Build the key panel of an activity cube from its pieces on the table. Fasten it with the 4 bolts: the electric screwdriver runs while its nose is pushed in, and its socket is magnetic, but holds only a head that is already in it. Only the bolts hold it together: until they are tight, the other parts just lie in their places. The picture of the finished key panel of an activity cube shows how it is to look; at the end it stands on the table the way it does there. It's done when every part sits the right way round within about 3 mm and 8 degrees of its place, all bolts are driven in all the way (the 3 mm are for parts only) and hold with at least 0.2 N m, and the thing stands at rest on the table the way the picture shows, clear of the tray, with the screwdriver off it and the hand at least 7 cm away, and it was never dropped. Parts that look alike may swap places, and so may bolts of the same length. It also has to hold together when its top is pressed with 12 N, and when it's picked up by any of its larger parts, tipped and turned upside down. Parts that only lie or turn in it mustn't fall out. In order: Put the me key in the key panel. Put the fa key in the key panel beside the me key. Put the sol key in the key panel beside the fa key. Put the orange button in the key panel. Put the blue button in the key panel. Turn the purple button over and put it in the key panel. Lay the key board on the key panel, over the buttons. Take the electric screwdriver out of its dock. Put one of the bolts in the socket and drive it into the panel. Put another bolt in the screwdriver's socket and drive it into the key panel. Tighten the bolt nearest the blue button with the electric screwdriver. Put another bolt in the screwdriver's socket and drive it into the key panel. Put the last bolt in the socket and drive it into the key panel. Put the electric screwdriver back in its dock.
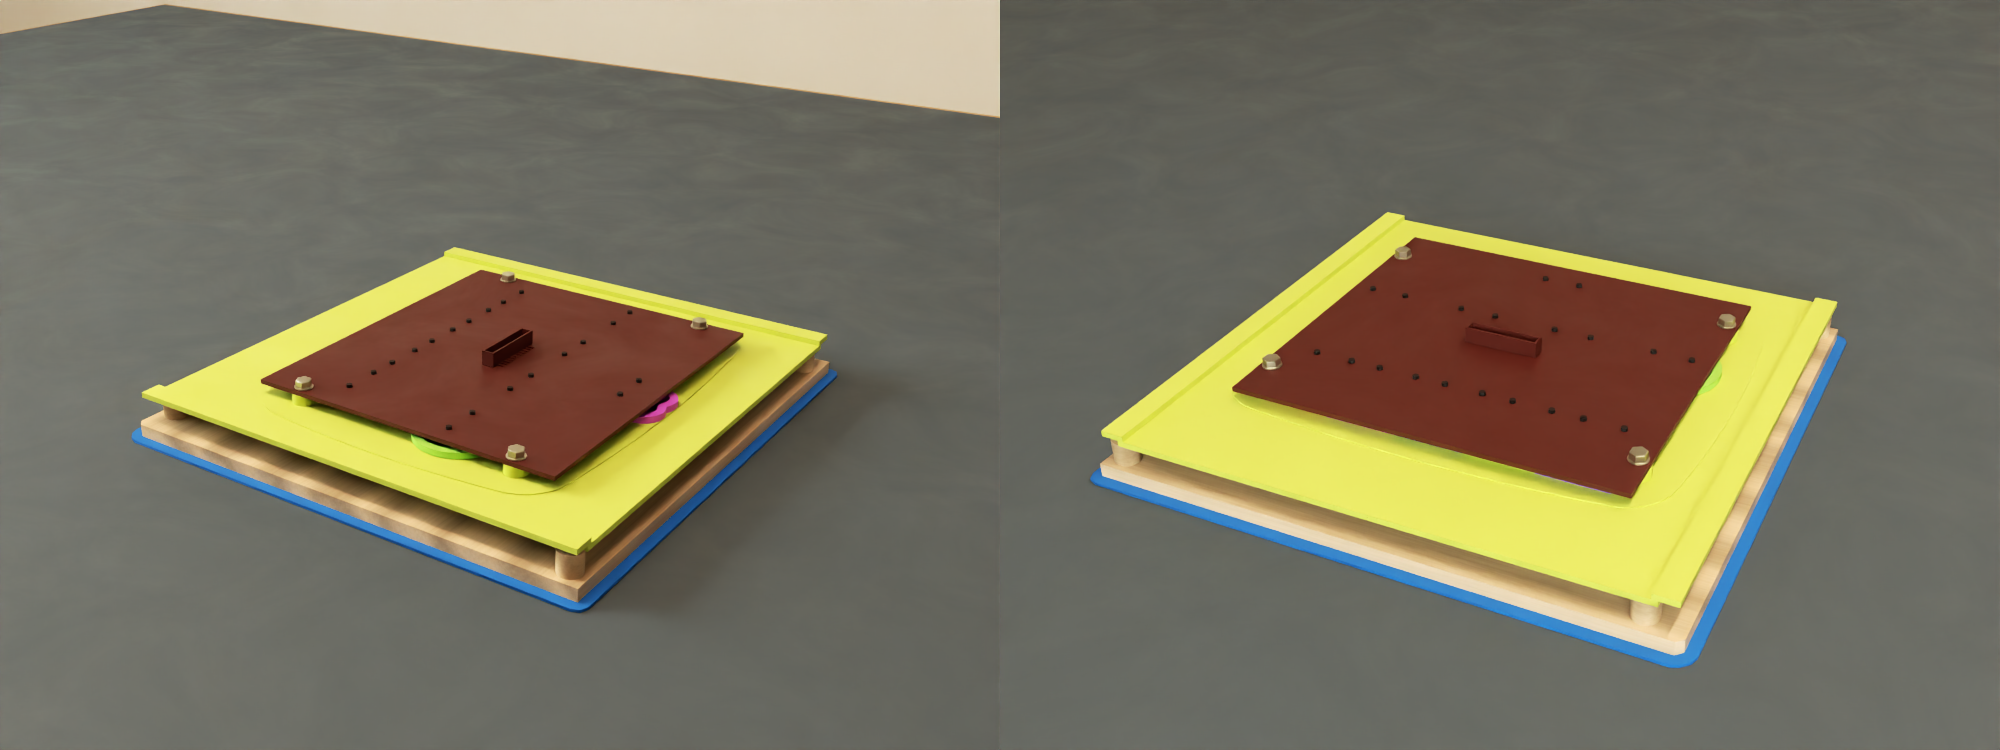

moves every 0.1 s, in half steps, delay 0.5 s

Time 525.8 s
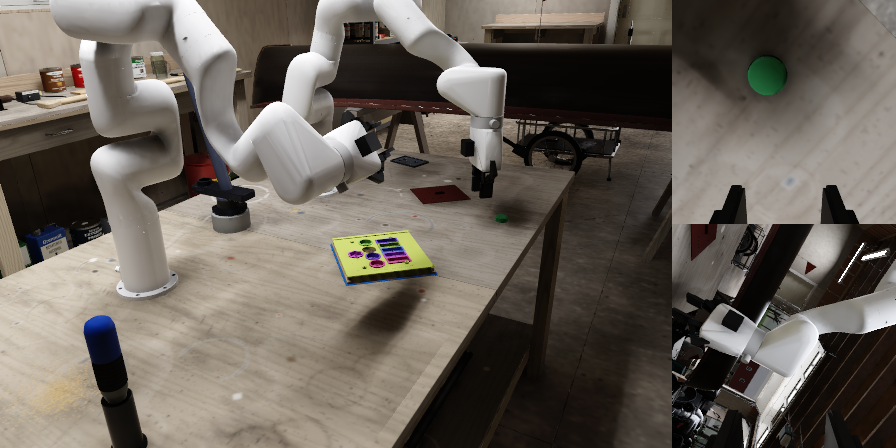C523 R517567502553500585457414527047e408503489 L590618568500600499516499401043e512510621

L504508502
hold
hold
hold
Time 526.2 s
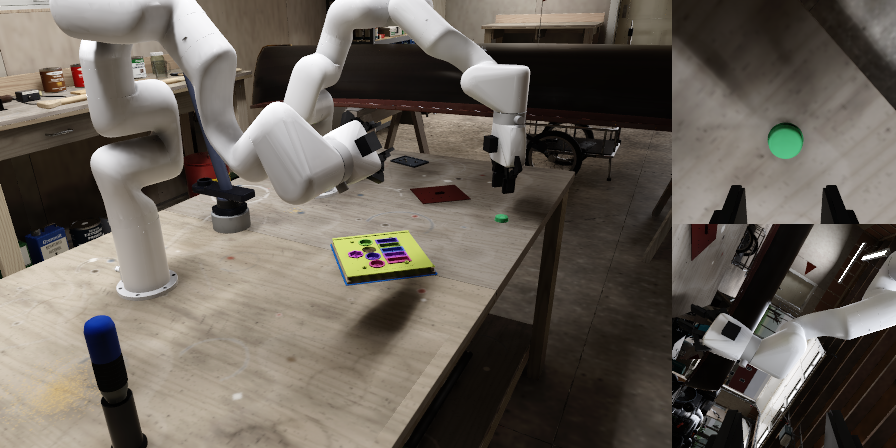C523 R517567502553500585457414527047e408503489 L601619572499600499522500402043e517514620

hold
hold
hold
hold
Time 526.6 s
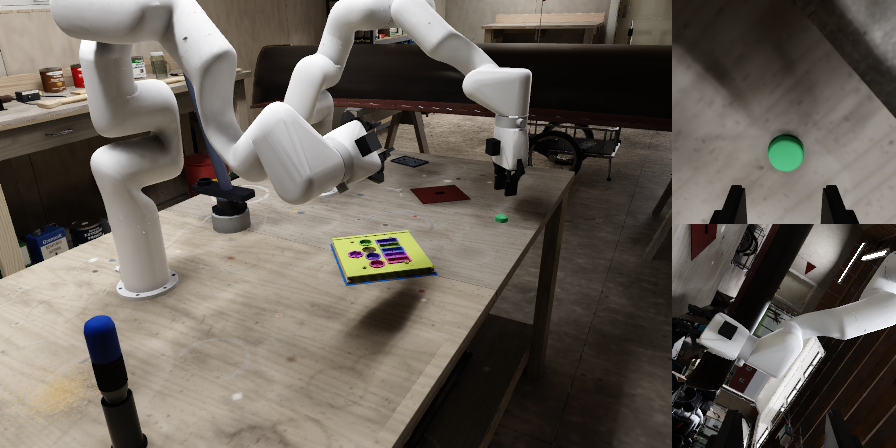C523 R517567502553500585457414527047e408503489 L602620573500600500523500403043e518514620

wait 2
L499508498
L499518498
L496538498
L496550498
L496558498e525518495
L499554498
L500544500
L497532499
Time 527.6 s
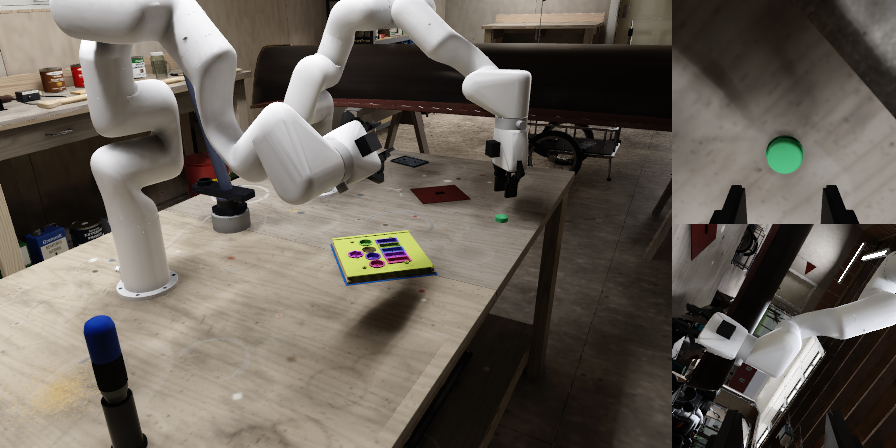C523 R517567502553500585457414527047e408503489 L602623572500600500523500403043e519515619

L500518500
L500510500
hold
hold
